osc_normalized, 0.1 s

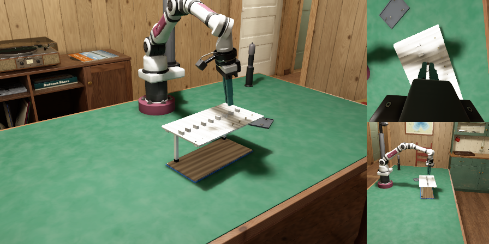R 502 -19 198, -5 22 -97, 94 -32 -12, 6. Camera 1231 -710 570, -75 52 -41, 57 82 0

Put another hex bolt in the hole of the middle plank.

[0.078, -0.110, -0.026, 0.111, -0.105, -0.078, 1.00]
